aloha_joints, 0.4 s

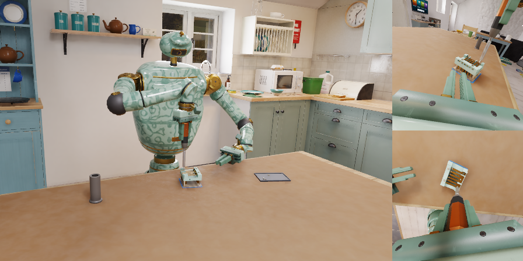R joints 89 30 -73 110 134 -132 108, 443 -106 205, -2 -1 -100, 33 -94 0, 29. L joints 32 40 -48 98 128 -35 109, 487 60 78, 31 -93 -20, -95 -32 0, 11. Torso joints 278. Base. Camera 1618 -724 549, -84 49 -23, 49 87 4
[0.552, 0.696, -0.838, 1.713, 2.225, -0.615, 1.894, 0.10, 1.548, 0.521, -1.280, 1.926, 2.339, -2.300, 1.881, 0.26, 0.278, 0.000, 0.000, 0.000]

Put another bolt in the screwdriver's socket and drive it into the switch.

[0.552, 0.696, -0.838, 1.713, 2.226, -0.615, 1.894, 0.10, 1.533, 0.526, -1.281, 1.932, 2.321, -2.294, 1.875, 0.17, 0.278, 0.000, 0.000, 0.000]
